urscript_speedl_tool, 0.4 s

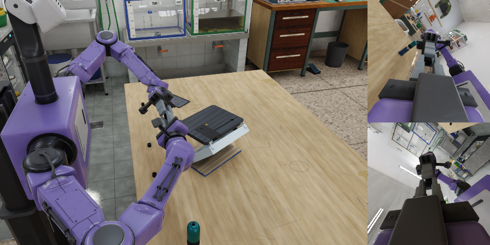R -64 526 837, -22 0 98, -69 71 -15, 18. L -68 526 860, 22 0 -98, -69 -71 -15, 23. Base. Camera 827, -1 55 84, 100 1 0

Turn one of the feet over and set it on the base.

speedl(in_tool([0.000, 0.000, 0.000, 0.00, 0.00, 0.00]), a=5) # right
rq_move(223) # right
speedl(in_tool([0.000, -0.001, -0.004, 0.00, 0.00, 0.00]), a=5) # left
rq_move(192) # left
set_base([0.000, 0.000, 0.000])
